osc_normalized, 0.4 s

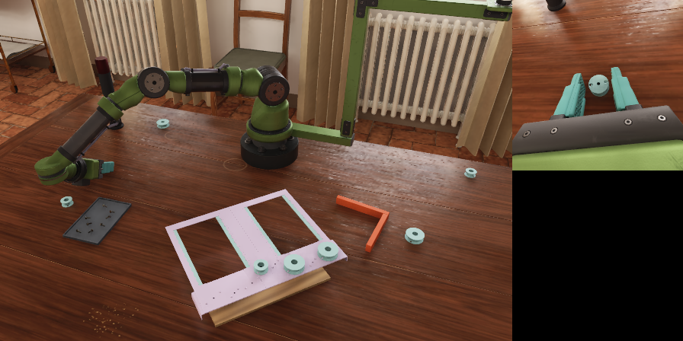R 245 -412 779, -84 -13 -53, -15 99 0, 40. Camera 1028 359 1478, -76 -30 -58, -35 93 -1

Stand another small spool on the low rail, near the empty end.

[0.000, 0.000, 0.000, 0.000, 0.000, 0.000, 0.24]
